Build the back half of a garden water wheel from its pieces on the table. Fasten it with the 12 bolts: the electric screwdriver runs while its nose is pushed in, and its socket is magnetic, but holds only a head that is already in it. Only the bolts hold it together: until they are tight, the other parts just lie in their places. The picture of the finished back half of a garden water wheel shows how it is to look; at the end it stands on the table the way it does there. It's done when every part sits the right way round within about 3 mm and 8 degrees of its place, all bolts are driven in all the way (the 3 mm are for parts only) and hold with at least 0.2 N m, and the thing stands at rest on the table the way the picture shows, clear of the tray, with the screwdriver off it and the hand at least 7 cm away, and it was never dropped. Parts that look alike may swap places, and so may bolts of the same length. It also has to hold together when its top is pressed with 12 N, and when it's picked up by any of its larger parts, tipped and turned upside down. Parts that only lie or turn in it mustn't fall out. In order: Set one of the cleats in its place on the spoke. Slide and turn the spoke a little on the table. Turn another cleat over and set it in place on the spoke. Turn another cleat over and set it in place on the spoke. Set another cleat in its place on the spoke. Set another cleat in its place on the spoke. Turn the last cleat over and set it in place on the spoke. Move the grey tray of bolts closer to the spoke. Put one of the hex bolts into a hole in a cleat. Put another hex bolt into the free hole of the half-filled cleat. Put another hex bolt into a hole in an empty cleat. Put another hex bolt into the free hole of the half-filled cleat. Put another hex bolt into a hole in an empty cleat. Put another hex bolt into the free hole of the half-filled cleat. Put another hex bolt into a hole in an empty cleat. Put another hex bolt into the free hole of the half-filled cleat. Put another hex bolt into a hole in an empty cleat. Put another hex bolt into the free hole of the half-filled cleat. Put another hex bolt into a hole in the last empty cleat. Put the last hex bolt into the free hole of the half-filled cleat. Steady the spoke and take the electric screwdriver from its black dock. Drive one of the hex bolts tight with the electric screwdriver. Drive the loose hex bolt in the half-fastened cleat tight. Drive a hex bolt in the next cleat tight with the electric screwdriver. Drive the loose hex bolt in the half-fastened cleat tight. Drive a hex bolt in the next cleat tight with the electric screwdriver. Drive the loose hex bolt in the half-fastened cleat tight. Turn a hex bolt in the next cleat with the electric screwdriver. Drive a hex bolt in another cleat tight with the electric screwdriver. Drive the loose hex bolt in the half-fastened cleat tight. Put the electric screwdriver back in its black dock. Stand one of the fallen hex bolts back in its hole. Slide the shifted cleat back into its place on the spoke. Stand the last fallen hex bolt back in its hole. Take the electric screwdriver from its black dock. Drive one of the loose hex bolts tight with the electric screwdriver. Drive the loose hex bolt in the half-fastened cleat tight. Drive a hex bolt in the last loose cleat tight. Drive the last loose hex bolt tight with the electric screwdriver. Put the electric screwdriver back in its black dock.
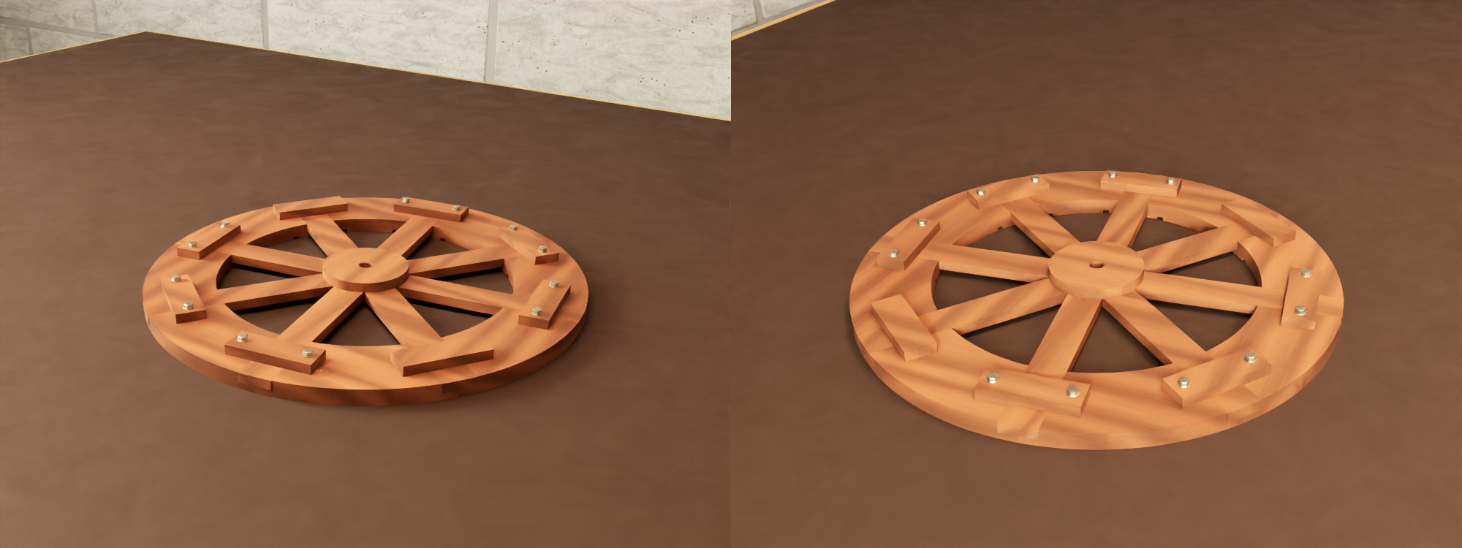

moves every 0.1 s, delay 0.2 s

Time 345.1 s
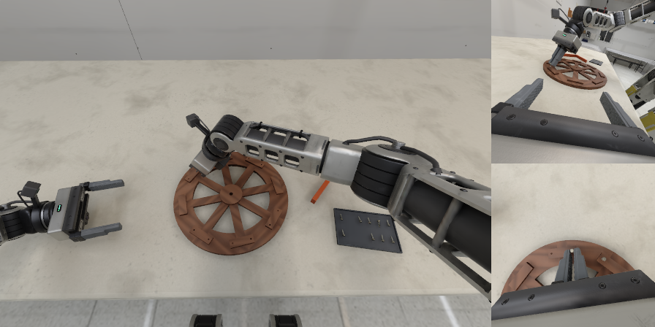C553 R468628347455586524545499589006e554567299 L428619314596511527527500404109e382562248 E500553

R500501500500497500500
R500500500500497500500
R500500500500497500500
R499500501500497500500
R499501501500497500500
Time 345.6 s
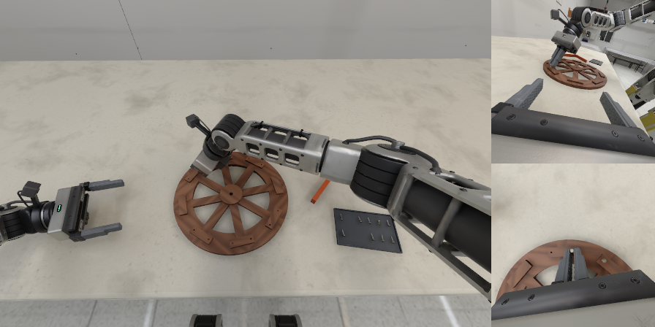C553 R468629347454586522541499591006e554567299 L428619314596511527527500404109e382562248 E500553

R500501500500497500500
R500501500500497500500
R500501501500497500500
R500500500500497500500
R500500500500497500500
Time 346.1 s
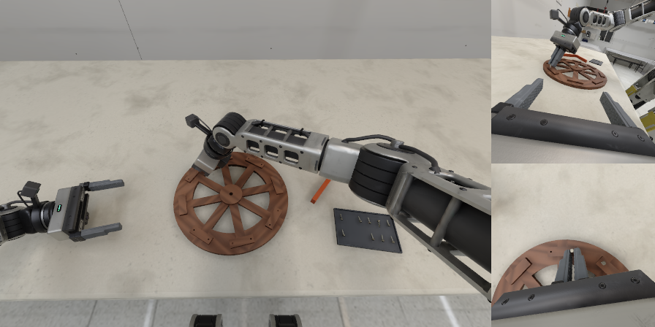C553 R468629347453586519535499594006e553567299 L428619314596511527527500404109e382562248 E500553

hold
R500501500500499500500
hold
hold
hold
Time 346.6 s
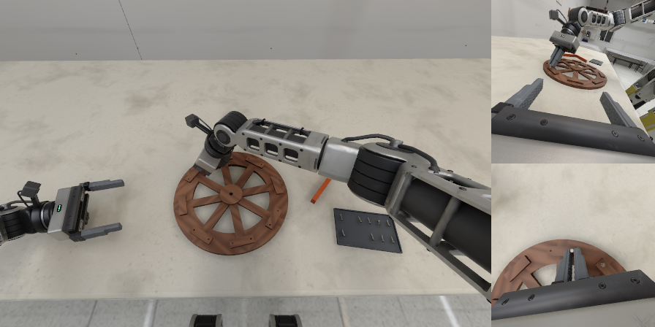C553 R468629347452586517532499595006e553567299 L428619314596511527527500404109e382562248 E500553

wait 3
R500501500
R500502500
R500502500
R500501500500500500514
R500501500500500500505
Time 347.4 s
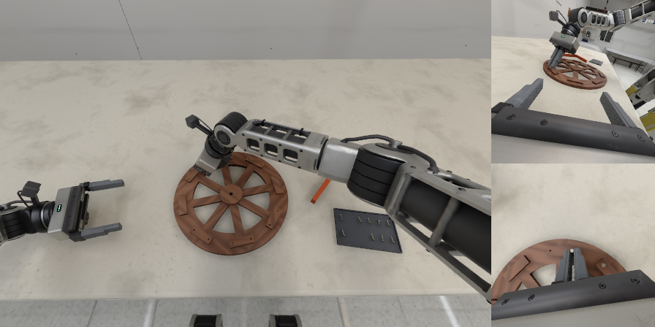C553 R468630347452586517532499595006e553567299 L428619314596511527527500404109e382562248 E500553

hold
hold
hold
R500498499
R501497499
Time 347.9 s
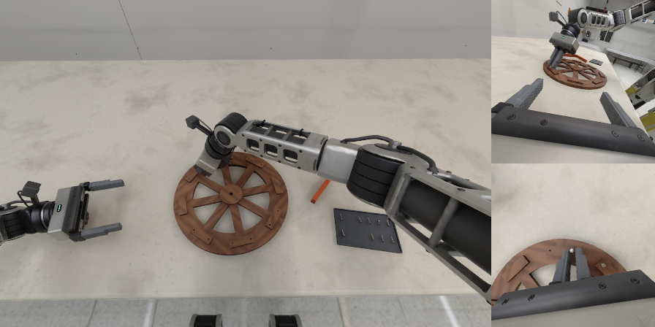C553 R468630347452586517532499595011e553567299 L428619314596511527527500404109e382562248 E500553

R502495500
R502492500
R502488500
R502487499
R501490499
